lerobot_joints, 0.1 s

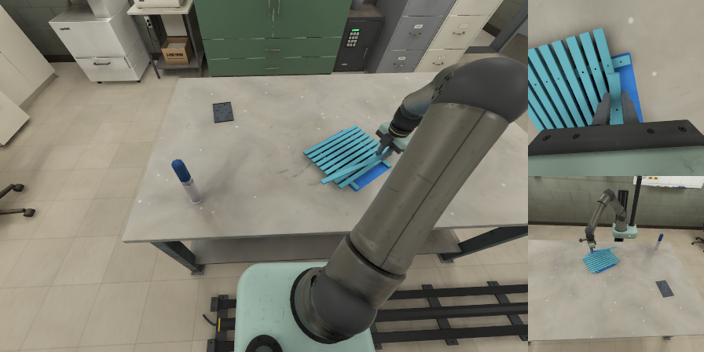R joints 36 38 4 92 -5 49 37, 513 -312 73, 1 -2 -100, -92 -40 0, 16. Torso joints 430. Base. Camera 5 148 671, 57 -1 -82, -2 -100 0
{"j1.pos": 36.2, "j2.pos": 37.6, "j3.pos": 4.4, "j4.pos": 92.4, "j5.pos": -4.7, "j6.pos": 49.2, "j7.pos": 36.7, "grip.pos": 15, "t1.pos": 430.0, "forward.pos": 0.0, "left.pos": 0.0, "turn_left.pos": 0.0}

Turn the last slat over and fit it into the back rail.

{"j1.pos": 39.6, "j2.pos": 41.6, "j3.pos": 4.6, "j4.pos": 85.4, "j5.pos": -5.4, "j6.pos": 51.9, "j7.pos": 30.0, "grip.pos": 0, "t1.pos": 429.9, "forward.pos": 0.0, "left.pos": 0.0, "turn_left.pos": 0.0}
